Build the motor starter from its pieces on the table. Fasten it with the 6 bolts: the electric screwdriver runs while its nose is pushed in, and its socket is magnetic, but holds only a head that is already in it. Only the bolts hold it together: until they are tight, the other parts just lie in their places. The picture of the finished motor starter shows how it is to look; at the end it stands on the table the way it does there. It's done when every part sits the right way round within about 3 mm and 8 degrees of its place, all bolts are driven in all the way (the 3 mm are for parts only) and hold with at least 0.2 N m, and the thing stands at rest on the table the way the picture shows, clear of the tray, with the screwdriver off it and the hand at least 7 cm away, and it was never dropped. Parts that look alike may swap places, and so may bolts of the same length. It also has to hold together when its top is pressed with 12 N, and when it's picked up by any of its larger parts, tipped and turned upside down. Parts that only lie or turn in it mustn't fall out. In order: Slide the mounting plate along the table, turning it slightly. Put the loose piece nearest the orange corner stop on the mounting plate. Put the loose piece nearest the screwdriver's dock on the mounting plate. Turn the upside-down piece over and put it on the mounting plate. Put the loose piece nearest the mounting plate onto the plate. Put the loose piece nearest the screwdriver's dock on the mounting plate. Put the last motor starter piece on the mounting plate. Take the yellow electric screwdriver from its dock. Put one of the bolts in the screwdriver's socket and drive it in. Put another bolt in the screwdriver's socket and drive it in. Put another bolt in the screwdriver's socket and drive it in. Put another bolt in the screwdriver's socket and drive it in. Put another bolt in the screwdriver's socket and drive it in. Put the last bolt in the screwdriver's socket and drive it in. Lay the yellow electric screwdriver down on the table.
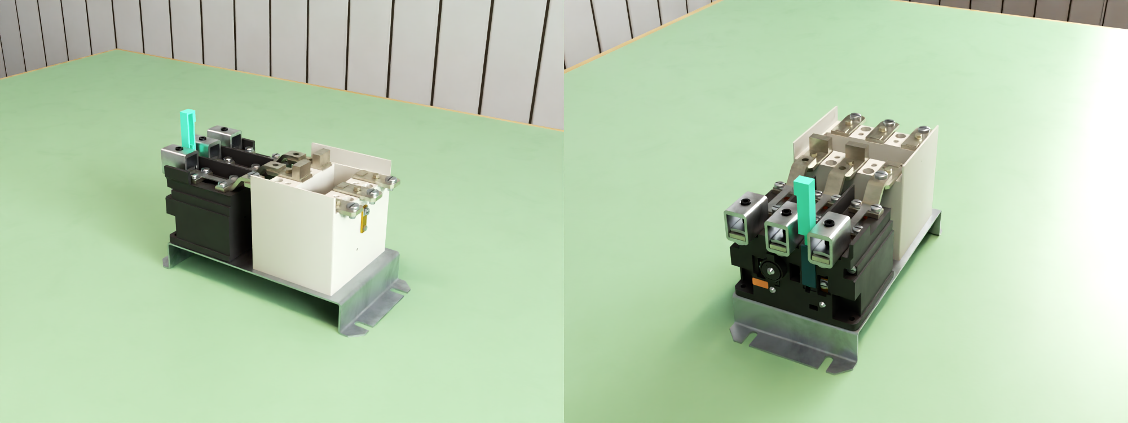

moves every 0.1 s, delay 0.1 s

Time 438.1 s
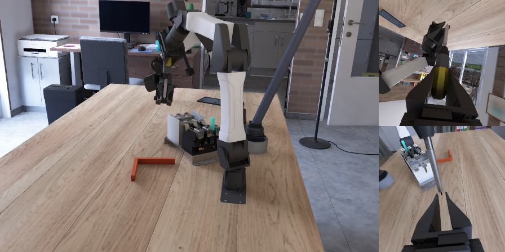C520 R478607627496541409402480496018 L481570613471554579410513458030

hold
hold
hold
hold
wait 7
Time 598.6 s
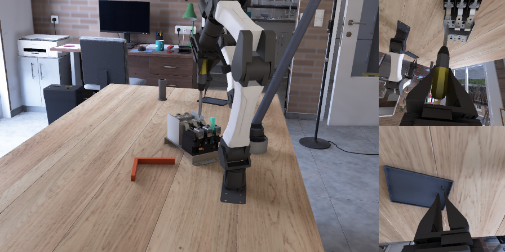C520 R522633741497600505400497500012 L513570574484577562406508466030

L497487507507501504500
L496487506506502505500
hold
L497487507507501504500
hold
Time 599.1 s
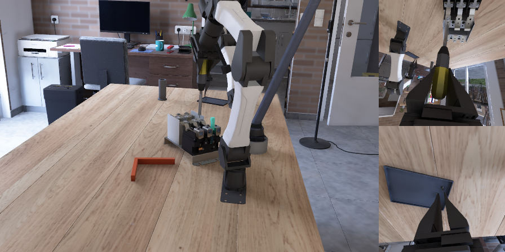C520 R522633741497600505400497500012 L513570574484577562406507466030

L497487507507500503500
hold
hold
hold
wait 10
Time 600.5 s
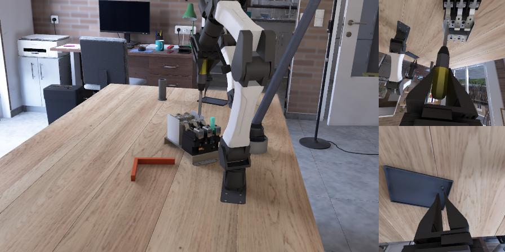C520 R522633741497600505400497500012 L513570574483577562406507466030

hold
hold
hold
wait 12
L496484510508501504500
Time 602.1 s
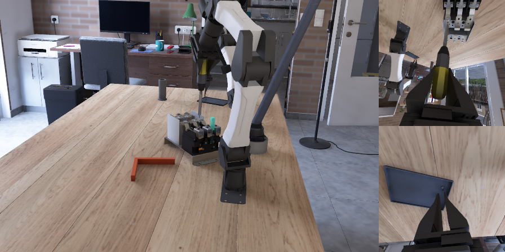C520 R522633741497600505400497500012 L513570574484577562406507466030

L493481514511502506500
L494481513510502506500
L496485509508501504500
L498486507507500503500
L498487506
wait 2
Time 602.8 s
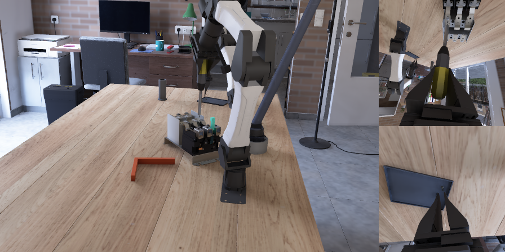C520 R522633741497600505400497500012 L513570574483576562406507467030

hold
hold
hold
hold
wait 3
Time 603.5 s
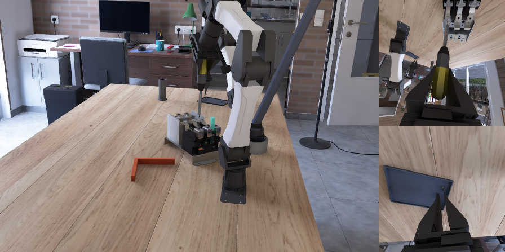C520 R522633741497600505400497500012 L513570574483576562406507467030

hold
hold
hold
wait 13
L498487506
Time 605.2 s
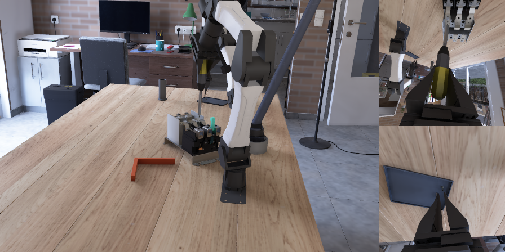C520 R522633741497600505400497500012 L513570574483576562406507467030

L500489503505499501500
L501491500504498500500
L500489503505499501500
L498486506507500502500
L498486507507500503500
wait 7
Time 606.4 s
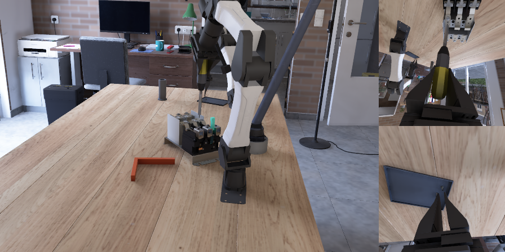C520 R522633741497600505400497500012 L513570574483576562406507466030

hold
hold
hold
hold
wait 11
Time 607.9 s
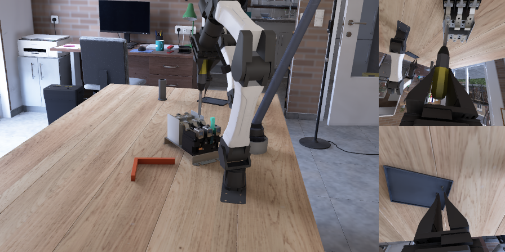C520 R522633741497600505400497500012 L513570574483576562406507466030

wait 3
L497487507
L496490509505500502500
L496493511
L495494512504500501500
L495496513503500501500
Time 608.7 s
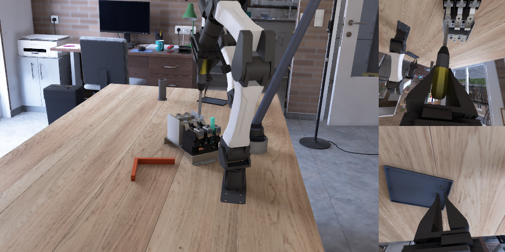C520 R522633741497600505400497500012 L513570574483577562406507466030

L495497514
L495497514503501501500
L495496513503500501500
L496497512502500501500
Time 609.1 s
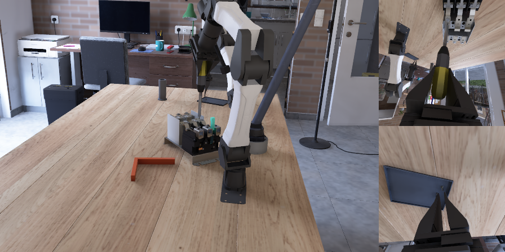C520 R522633741497600505400497500012 L512572575484578560406507466030

L496501509500500500500
L497502508500500500500
L497500506
L498497505
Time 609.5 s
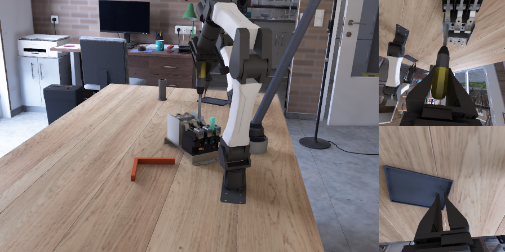C520 R522633742497600505400497500012 L512574576485580558406507466030

L498494505503500501500
L499492505504500501500
hold
hold
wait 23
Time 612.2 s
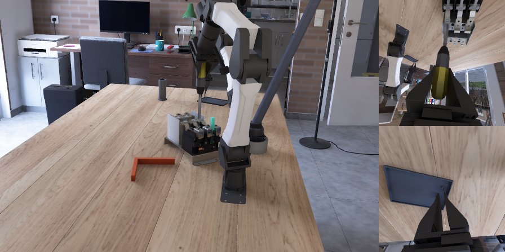C520 R522633742497600505400497500012 L512574576485580558406507466030

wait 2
L499496503502500501500
L500501500499500500500
L501508496496500498500
L503516492492500497500
L505523487487500495500
L507529482483500493500
L508533478481499492500
L509535476480499492500
L510534475480499492500
L510534475
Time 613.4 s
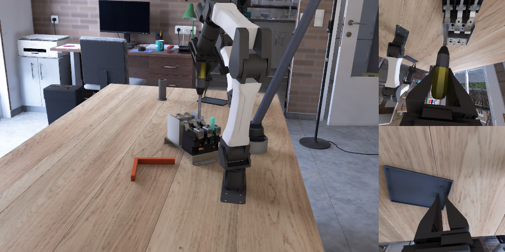C520 R522633742497600505400497500012 L512575576485581557406506466030

hold
hold
hold
L510533475
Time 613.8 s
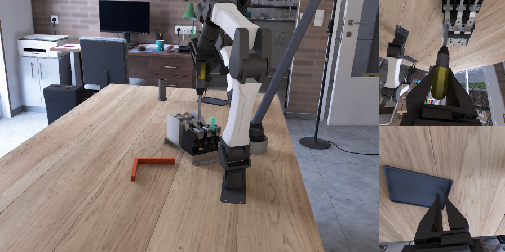C520 R522633742497600505400497500012 L512575576485581557406506466030

hold
hold
L510533474
hold
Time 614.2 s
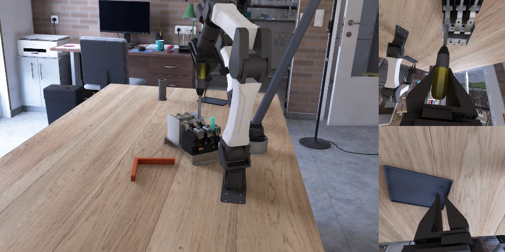C520 R522633742497600505400497500012 L512575576485581556406506466030

L510533474
L510533474
hold
hold
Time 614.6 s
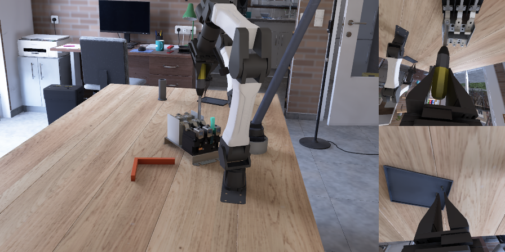C520 R522633742497600505400497500012 L512575576485581556406506466030

hold
hold
L510533474
hold
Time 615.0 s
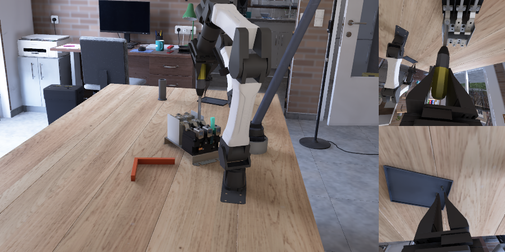C520 R522633742497600505400497500012 L512576576485581556406506466030

hold
hold
L510532475
hold
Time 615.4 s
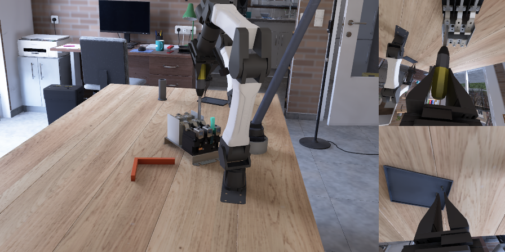C520 R522633742497600505400497500012 L512576576485581556406506466030

L510532474
hold
hold
hold
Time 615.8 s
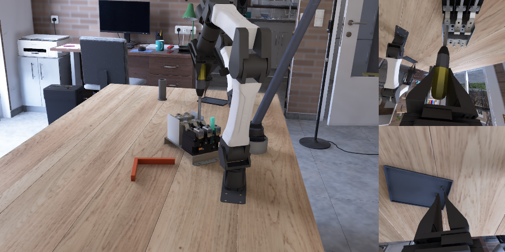C520 R522633742497600505400497500012 L512576576485581556406506466030

hold
L511532474
hold
L510533474
